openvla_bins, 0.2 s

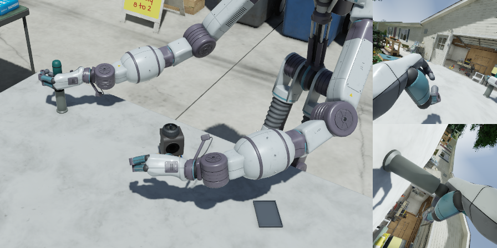R -579 -211 1844, -82 -38 44, -57 42 -71, 16, tips 41 31 155, 30 72 149, 7 63 132. L -146 121 1425, -64 4 77, 77 2 64, 8, tips 24 -38 134, 26 -79 135, 9 -55 93. Base. Camera 1112, 5 -80 -60

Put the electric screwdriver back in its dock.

128 128 128 128 128 128 253 123 116 126 128 143 127 129 154 133 128 128 128 128 128 128 18 128 128 128 128 128 128 128 128 128 128 128 128
